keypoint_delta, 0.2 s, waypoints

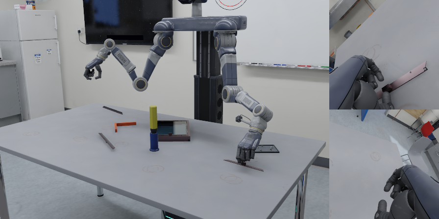R -435 318 2025, 1 100 0, -94 0 -33, 9, tips 17 30 106, 18 64 108, 6 43 74, -10 41 65, -22 39 59. L 331 591 1367, -4 100 -5, 67 6 74, 13, tips 18 -27 106, 17 -67 108, 6 -44 74, -10 -40 66, -21 -39 60. Base. Camera 602, -1 24 97, 100 2 0

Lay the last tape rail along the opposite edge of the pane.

R500500501496499498504499501t500500500i500501500m500500499r500500499l500501500 L500510500502500502496499495t500500500i500500500m500500500l500500500 B500500500
